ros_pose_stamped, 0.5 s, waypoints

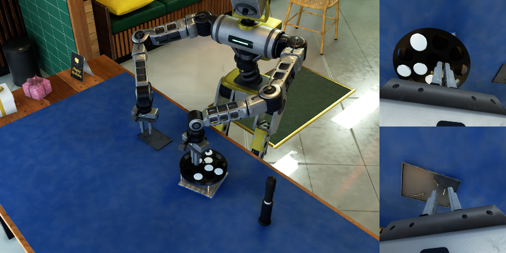R 441 -280 40, 0 0 -100, 39 -92 0, 26. L 536 56 102, 1 0 -100, -25 -97 -1, 6. Base. Camera 1542 733 1280, -63 -44 -64, -57 82 -1
right_pose: {position: {x: 0.4414, y: -0.2798, z: 0.0401}, orientation: {x: -0.980, y: -0.197, z: 0.000, w: 0.000}}
right_gripper: {position: 0.0257}
left_pose: {position: {x: 0.5358, y: 0.0558, z: 0.1020}, orientation: {x: -0.992, y: 0.128, z: -0.004, w: 0.003}}
left_gripper: {position: 0.0060}
base: {forward: 0.0000, left: 0.0000, turn_left: 0.000}

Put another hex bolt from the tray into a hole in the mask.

right_pose: {position: {x: 0.4413, y: -0.2799, z: 0.0410}, orientation: {x: -0.982, y: -0.188, z: 0.000, w: 0.000}}
left_pose: {position: {x: 0.5356, y: 0.0556, z: 0.1050}, orientation: {x: -0.992, y: 0.128, z: -0.004, w: 0.003}}
left_gripper: {position: 0.0210}
